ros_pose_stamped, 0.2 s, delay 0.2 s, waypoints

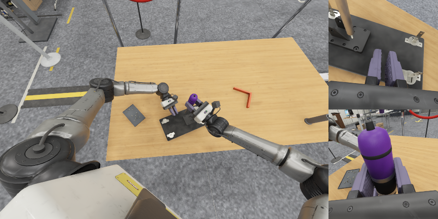R 481 53 1005, 24 97 1, 97 -24 1, 36. L 445 109 834, -35 -82 -44, -92 40 0, 11. Base. Head 34 68. Camera 207 31 1508, 30 20 -93, 56 -83 0
right_pose: {position: {x: 0.4809, y: 0.0531, z: 1.0048}, orientation: {x: -0.553, y: -0.436, z: -0.561, w: 0.435}}
right_gripper: {position: 0.0358}
left_pose: {position: {x: 0.4454, y: 0.1091, z: 0.8342}, orientation: {x: 0.466, y: -0.710, z: 0.291, w: 0.440}}
left_gripper: {position: 0.0112}
base: {forward: 0.0000, left: 0.0000, turn_left: 0.000}
head: {pan: 0.592, tilt: 1.195}

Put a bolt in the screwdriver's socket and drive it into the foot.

right_pose: {position: {x: 0.4825, y: 0.0451, z: 0.9688}, orientation: {x: -0.553, y: -0.435, z: -0.561, w: 0.435}}
right_gripper: {position: 0.0004}
left_pose: {position: {x: 0.4427, y: 0.1015, z: 0.7992}, orientation: {x: 0.467, y: -0.711, z: 0.289, w: 0.439}}
base: {forward: 0.0000, left: -0.0001, turn_left: 0.000}
head: {pan: 0.589, tilt: 1.195}
